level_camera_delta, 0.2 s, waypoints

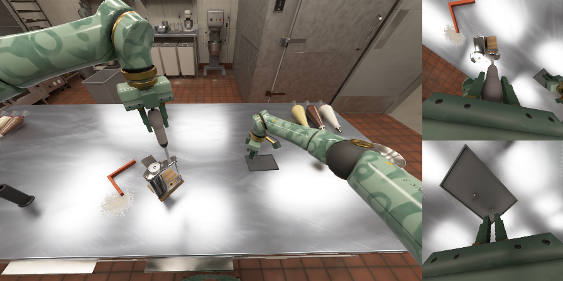R 204 544 452, -1 100 0, -49 -1 -87, 10. L -153 248 318, 0 100 -1, 87 0 49, 35. Base. Head 0 44. Camera 588, 0 70 72, 100 0 0

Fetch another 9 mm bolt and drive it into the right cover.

R500500500 L500504500500500500490 B500500500 E502499
